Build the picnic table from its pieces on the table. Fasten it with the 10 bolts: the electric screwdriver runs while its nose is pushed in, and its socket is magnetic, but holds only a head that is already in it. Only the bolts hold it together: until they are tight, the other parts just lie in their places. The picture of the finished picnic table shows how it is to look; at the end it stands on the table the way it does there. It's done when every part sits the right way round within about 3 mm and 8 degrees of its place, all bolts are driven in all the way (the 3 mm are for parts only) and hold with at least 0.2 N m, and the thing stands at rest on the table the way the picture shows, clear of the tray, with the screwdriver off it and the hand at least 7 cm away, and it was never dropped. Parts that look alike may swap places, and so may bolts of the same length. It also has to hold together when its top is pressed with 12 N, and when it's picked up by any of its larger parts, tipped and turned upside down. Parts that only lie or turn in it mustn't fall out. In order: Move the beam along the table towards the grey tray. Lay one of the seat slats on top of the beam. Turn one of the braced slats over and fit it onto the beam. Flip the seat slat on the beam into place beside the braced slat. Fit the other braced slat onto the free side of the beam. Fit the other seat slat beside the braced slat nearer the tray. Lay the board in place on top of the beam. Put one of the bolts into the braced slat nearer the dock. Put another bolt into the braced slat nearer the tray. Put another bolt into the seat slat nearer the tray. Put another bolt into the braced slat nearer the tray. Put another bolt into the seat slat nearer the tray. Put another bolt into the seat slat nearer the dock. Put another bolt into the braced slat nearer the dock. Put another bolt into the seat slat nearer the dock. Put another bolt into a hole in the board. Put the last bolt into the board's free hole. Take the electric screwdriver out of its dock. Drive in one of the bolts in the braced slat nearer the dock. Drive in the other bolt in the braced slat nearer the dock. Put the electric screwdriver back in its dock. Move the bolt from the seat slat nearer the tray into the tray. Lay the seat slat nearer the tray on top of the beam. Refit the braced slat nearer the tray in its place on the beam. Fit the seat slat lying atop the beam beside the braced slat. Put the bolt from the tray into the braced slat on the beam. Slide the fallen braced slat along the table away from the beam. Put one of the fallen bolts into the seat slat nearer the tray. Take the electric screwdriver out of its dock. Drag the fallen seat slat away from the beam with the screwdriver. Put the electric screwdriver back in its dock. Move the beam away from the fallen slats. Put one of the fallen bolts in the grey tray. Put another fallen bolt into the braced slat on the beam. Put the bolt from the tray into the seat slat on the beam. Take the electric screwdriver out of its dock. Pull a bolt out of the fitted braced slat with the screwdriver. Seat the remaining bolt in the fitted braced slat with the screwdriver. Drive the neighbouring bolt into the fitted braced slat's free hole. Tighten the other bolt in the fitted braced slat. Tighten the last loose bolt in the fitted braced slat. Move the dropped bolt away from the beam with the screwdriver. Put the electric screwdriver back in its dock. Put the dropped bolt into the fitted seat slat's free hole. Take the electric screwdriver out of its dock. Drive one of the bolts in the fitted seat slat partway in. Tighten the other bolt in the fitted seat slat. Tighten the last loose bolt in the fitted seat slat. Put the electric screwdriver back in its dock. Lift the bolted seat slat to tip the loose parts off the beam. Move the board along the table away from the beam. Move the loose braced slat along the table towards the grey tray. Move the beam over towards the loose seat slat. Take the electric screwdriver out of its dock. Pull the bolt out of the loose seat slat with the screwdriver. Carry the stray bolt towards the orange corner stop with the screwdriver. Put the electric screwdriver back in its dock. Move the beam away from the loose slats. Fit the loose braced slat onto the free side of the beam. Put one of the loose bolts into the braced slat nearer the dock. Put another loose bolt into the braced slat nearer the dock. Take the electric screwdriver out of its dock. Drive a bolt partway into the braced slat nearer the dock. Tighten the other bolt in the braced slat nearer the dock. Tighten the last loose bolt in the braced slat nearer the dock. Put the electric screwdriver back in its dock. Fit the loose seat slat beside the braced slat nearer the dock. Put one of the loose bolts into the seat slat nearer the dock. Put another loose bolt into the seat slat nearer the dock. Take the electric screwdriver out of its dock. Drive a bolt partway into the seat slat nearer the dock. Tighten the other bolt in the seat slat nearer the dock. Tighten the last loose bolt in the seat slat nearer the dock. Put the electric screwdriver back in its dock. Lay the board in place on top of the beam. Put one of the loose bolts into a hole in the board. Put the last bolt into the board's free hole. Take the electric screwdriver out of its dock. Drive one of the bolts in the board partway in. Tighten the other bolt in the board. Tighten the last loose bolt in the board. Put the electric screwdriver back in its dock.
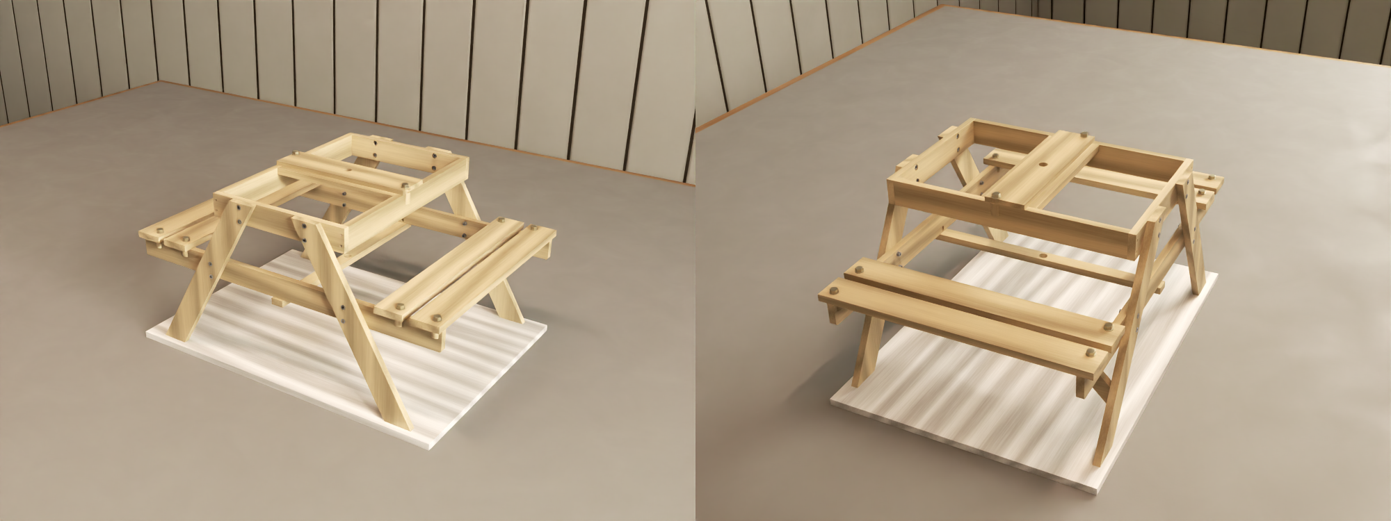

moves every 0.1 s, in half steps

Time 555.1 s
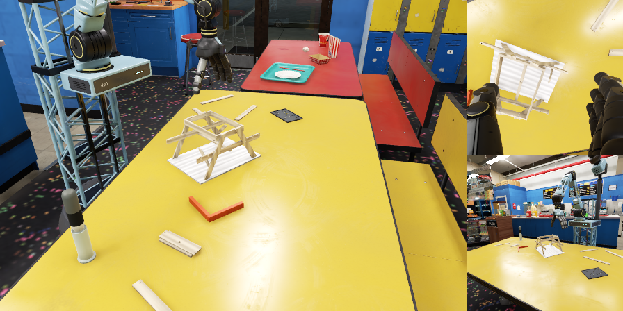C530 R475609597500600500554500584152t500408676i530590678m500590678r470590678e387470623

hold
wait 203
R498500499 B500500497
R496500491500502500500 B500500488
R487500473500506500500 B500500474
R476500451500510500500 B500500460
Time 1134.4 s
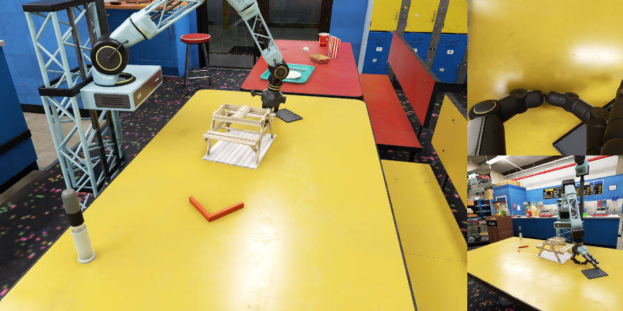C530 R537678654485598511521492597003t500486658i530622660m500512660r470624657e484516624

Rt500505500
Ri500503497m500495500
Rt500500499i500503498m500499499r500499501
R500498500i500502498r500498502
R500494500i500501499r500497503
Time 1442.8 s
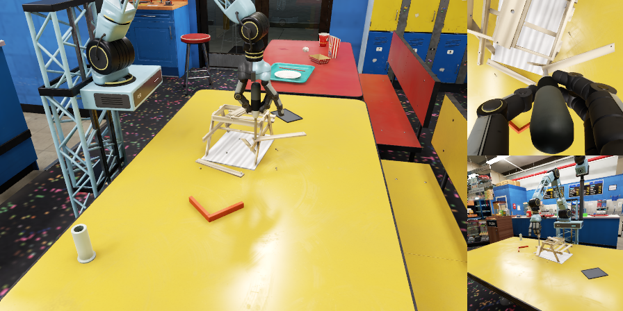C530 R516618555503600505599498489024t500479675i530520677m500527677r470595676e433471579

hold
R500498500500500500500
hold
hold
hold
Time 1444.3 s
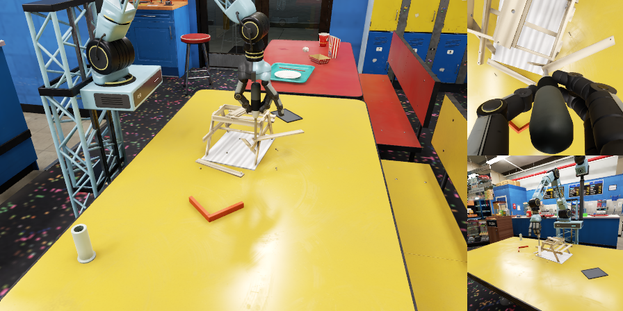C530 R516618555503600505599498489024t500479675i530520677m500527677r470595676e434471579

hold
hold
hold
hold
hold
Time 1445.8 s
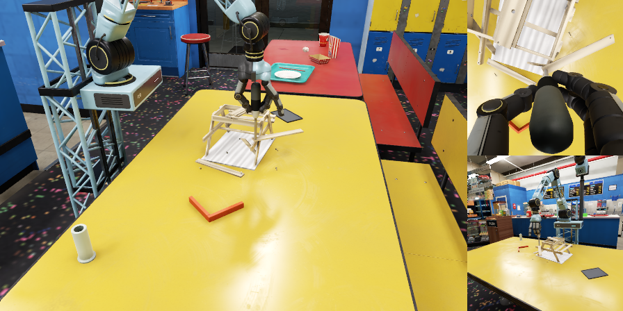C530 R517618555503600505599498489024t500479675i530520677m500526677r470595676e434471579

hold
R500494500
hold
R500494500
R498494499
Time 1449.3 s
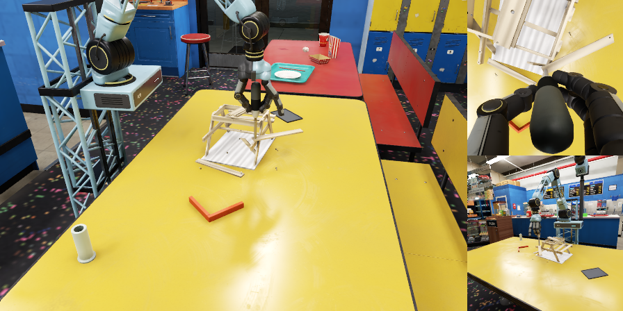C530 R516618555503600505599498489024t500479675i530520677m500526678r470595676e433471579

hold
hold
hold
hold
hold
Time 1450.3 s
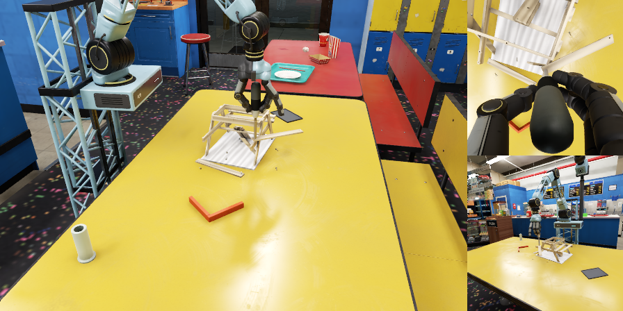C530 R516618555503600505599498489024t500479675i530520677m500526678r470595676e433471579

hold
hold
hold
hold
hold
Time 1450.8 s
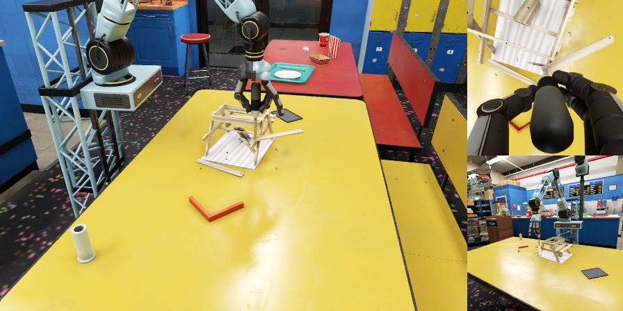C530 R516618555503600505599498489024t500479675i530520677m500526678r470595676e433471579

R500496500
R500498500
hold
R500498500500496500500
R501496498500482500500
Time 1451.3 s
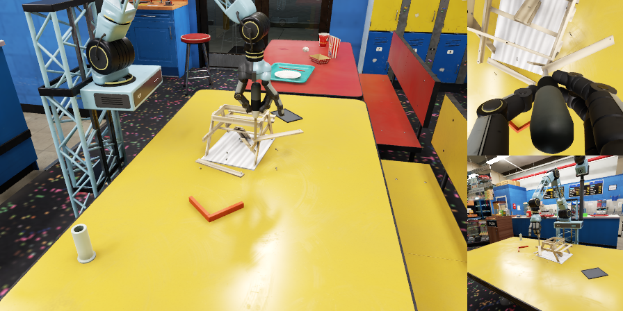C530 R517618555502600505600498490024t500479675i530520677m500526678r470595676e434472579

R503496499500470500500
R503496499500466500500
R502496501502464501500
R502496501503464499500
R503496499501466498500
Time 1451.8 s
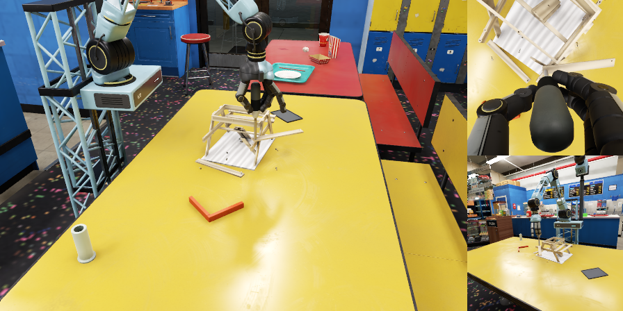C530 R517618555501600506597498525024t500479675i530520677m500526678r470595676e434472576

R503496499500466500500
R504498500500464500500
R504498500500464500500
R502496501500466500500
R502496501502466501500
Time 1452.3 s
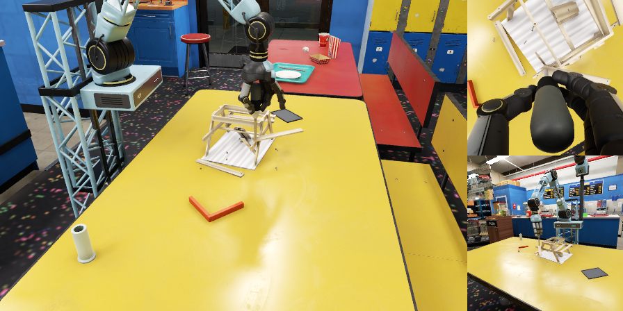C530 R518618555498600506584498555024t500479675i530520677m500526678r470595676e434473573

R502496501502466501500
R503496499501466498500e496504482
R504496502501466498500
R502496501500464500500
R503498504500464500500
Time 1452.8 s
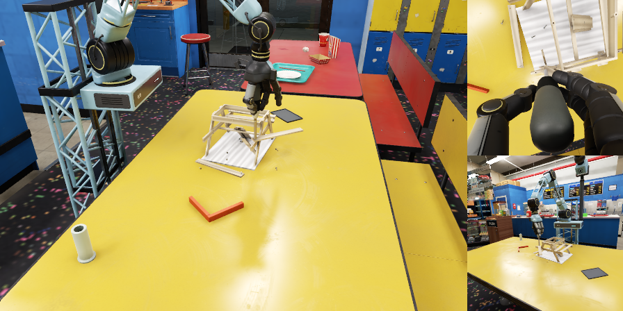C530 R519618555497600505564498577024t500479675i530520677m500526678r470595676e434475569

R503496504500466500500
R501496503502466501500
R504498502502466501500
R504496502500466500500
R501498503500464500500
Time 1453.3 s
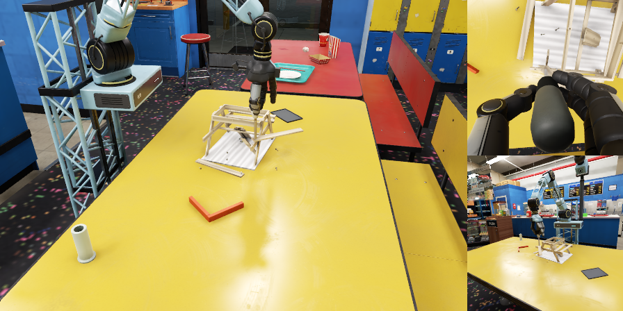C530 R520618555495600504532498595024t500479675i530520677m500526678r470595676e435476567

R500498504500464500500
R501496503502466501500
R501498503502466501500
R501498503500466500500
R502496505500466500500
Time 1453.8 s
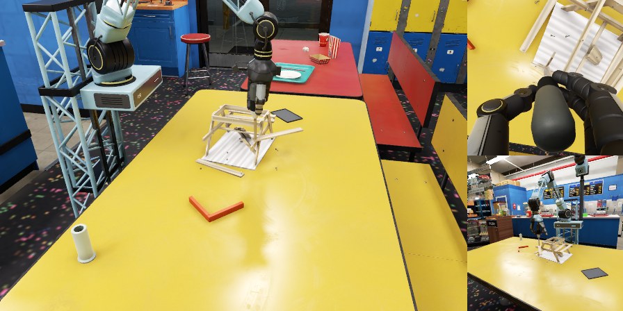C530 R520618556494600502499498600024t500479675i530520677m500526678r470595676e434476564

R502496505500466500500
R500496504500466500500
R500496504502464501500
R500498504502464501500
R501496503500466500500
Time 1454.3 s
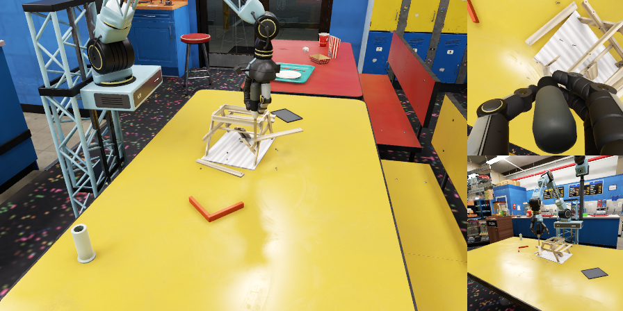C530 R520618557494600500466497594024t500479675i530520677m500526678r470595676e434477562

R498496504500466500500
R500498504500466500500
R498496504500466500500
R498496504502466501500
R498498504502464501500
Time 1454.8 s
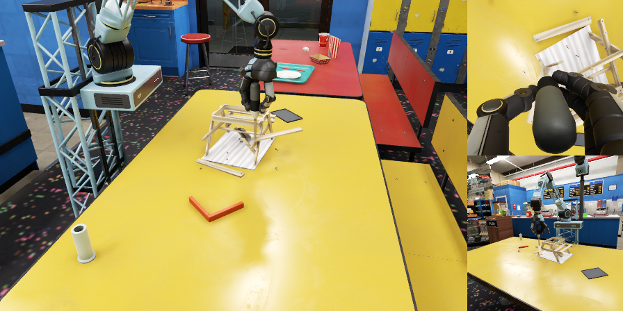C530 R520618558494600499438497578024t500479675i530520677m500526678r470595676e433477560

R499498502500464500500
R498498504500470500500
R499498502500484500500
hold
hold
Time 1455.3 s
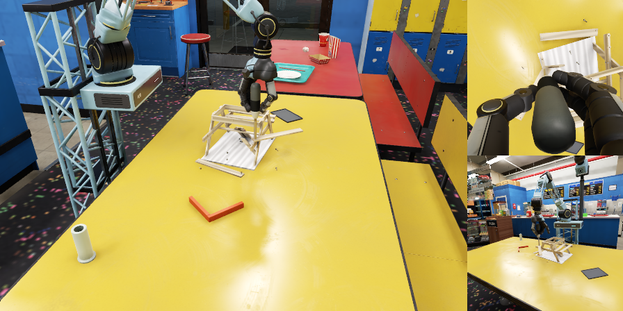C530 R520618558495600498425498566024t500479675i530520677m500526678r470595676e432478558

hold
hold
hold
hold
hold
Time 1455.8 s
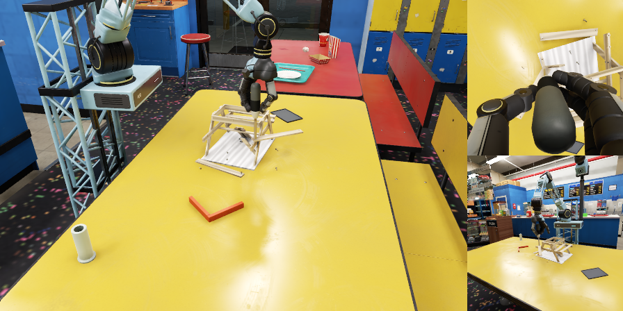C530 R520618558495600498425498566024t500479675i530520677m500526678r470595676e433478558

hold
hold
hold
hold
hold
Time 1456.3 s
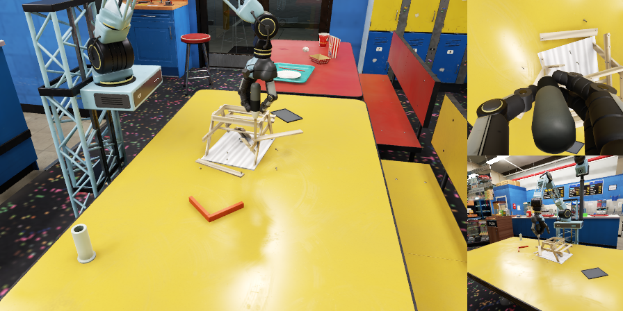C530 R520618558495600498425498566024t500479675i530520677m500526678r470595676e433478558

hold
hold
hold
hold
hold
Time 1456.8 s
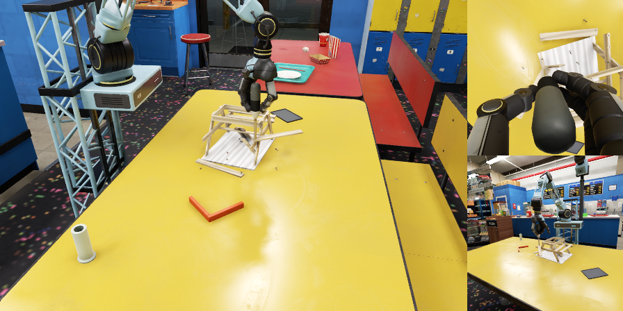C530 R520618558495600498425498566024t500479675i530520677m500526678r470595676e433478558

hold
hold
hold
hold
hold
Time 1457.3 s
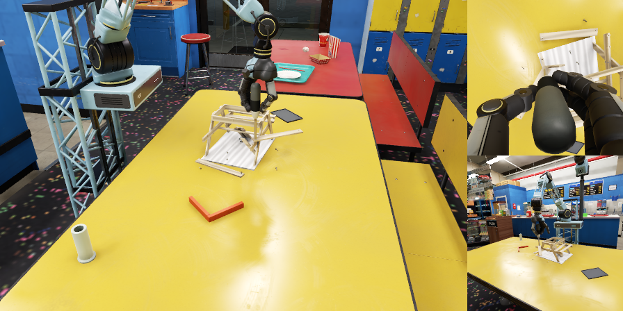C530 R520618558495600498425498566024t500479675i530520677m500526678r470595676e433478558

hold
hold
hold
hold
hold
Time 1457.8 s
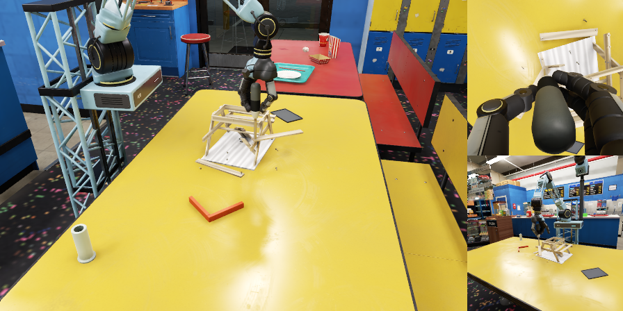C530 R520618558495600498425498566024t500479675i530520677m500526678r470595676e433478558

hold
hold
hold
hold
hold
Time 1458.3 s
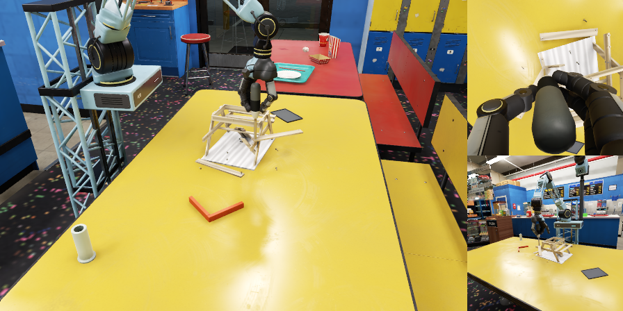C530 R520618558495600498425498566024t500479675i530520677m500526678r470595676e432478558

hold
hold
hold
hold
hold
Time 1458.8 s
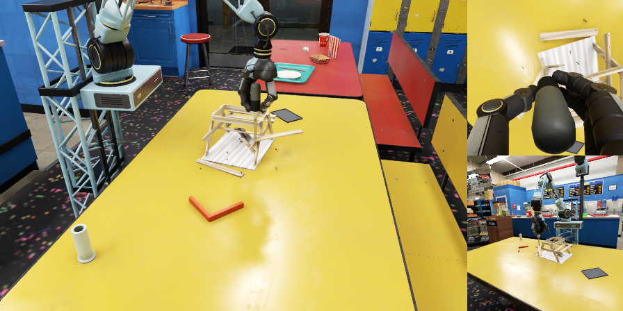C530 R520618558495600498425498566024t500479675i530520677m500526678r470595676e433478558

hold
hold
hold
hold
hold
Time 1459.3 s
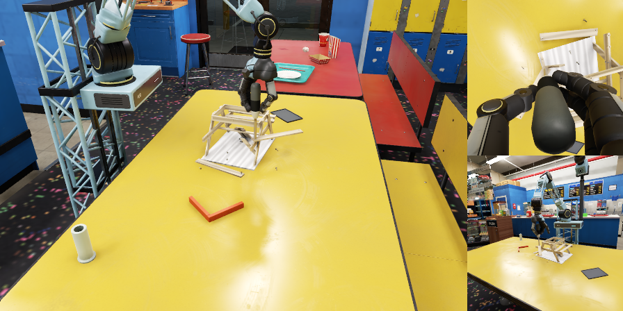C530 R520618558495600498425498566024t500479675i530520677m500526678r470595676e432478558

hold
hold
hold
hold
hold
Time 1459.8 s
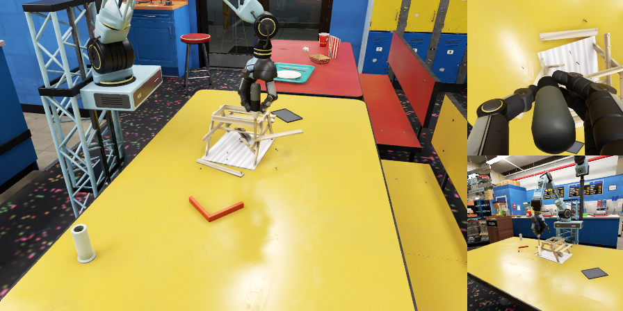C530 R520618558495600498425498566024t500479675i530520677m500526678r470595676e432478558

hold
hold
hold
hold
hold
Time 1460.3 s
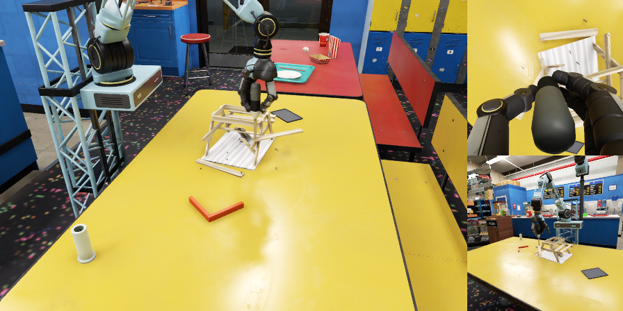C530 R520618558495600498425497566024t500479675i530520677m500526678r470595676e433478558

hold
hold
hold
hold
hold
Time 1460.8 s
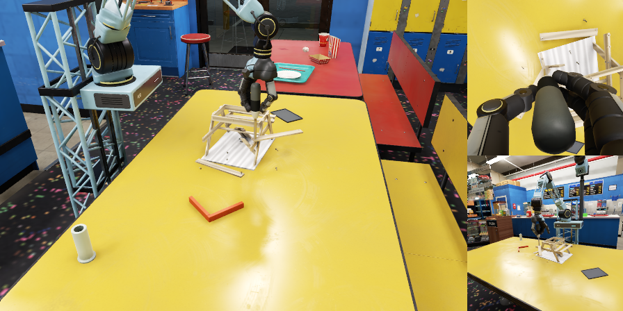C530 R520618558495600498425497566024t500479675i530520677m500526678r470595676e433478558

hold
hold
hold
hold
hold
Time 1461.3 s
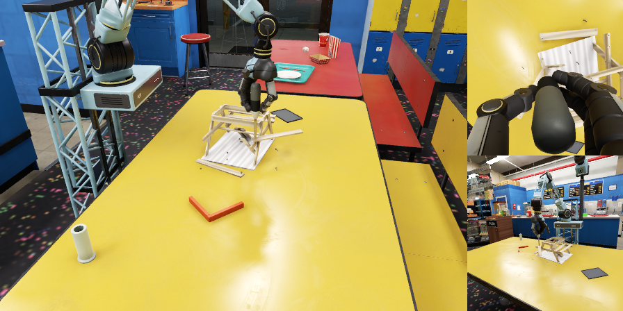C530 R520618558495600498425497566024t500479675i530520677m500526678r470595676e433478558

hold
hold
hold
hold
hold
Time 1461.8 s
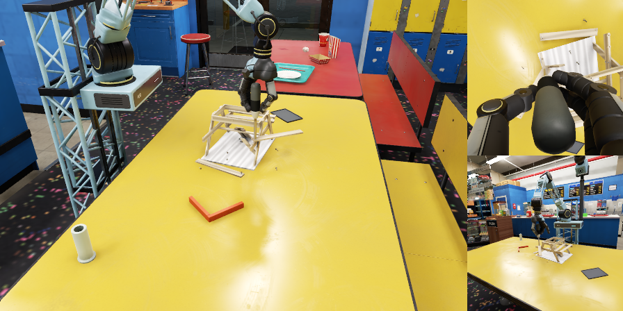C530 R520618558495600498425497566024t500479675i530520677m500526678r470595676e433478558

hold
hold
hold
R500496500
R499494502
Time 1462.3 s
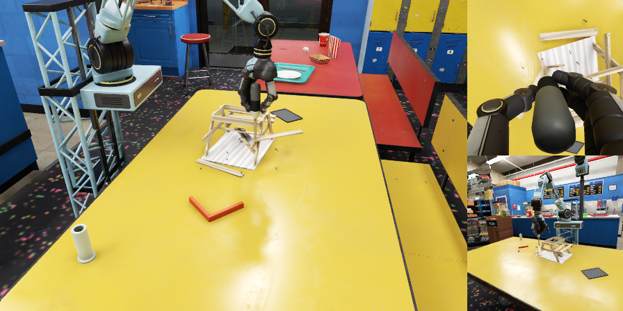C530 R520618558495600498425497566024t500479675i530520677m500526678r470595676e432478558

R499492502
hold
hold
hold
hold
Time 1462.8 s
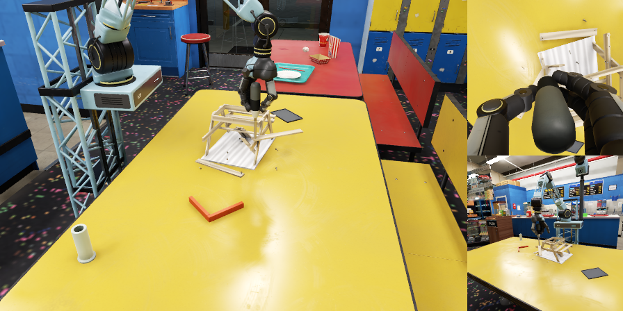C530 R520618559495600498425498566024t500479675i530520677m500526678r470595676e432477559

R498496499
hold
R500496500
hold
hold
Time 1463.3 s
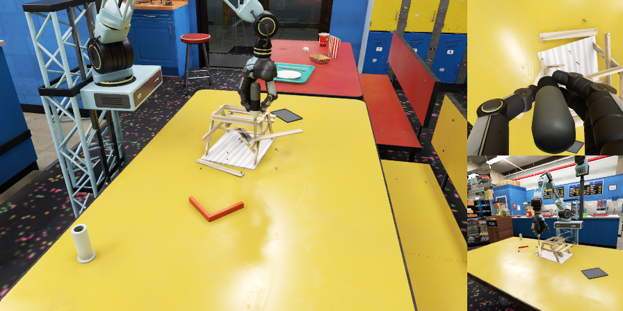C530 R520618558495600498425497566024t500479675i530520677m500526678r470595676e432478558

hold
hold
hold
hold
hold
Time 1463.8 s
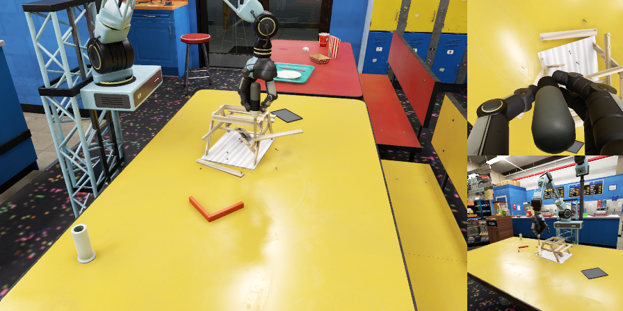C530 R520618558495600498425497566024t500479675i530520677m500526678r470595676e432478558

hold
hold
hold
hold
hold
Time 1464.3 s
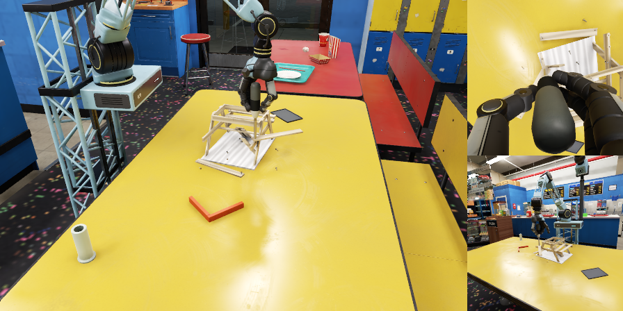C530 R520618558495600498425497566024t500479675i530520677m500526678r470595676e432478558

hold
hold
hold
hold
hold
